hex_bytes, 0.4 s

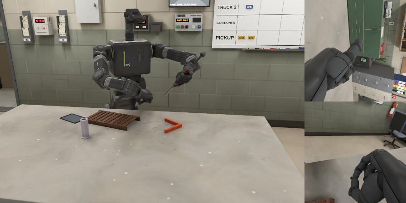R -56 497 1490, -6 88 47, 79 -24 56, 0, tips 18 39 106, 20 51 108, 7 45 63, -10 43 56, -22 42 51. L 115 267 1286, -79 -27 -55, -30 -62 73, 0, tips 67 -94 79, 22 -45 76, 5 -40 72, -12 -40 71, -30 -51 77. Base. Camera 618, 0 31 95, 100 1 0

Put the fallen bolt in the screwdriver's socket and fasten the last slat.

9269945FD65CA20A59FFF800800800800800800800800800800800800800800800800800800800800800FFF8008008008008008007FF80D7F4800800800800800800800800800
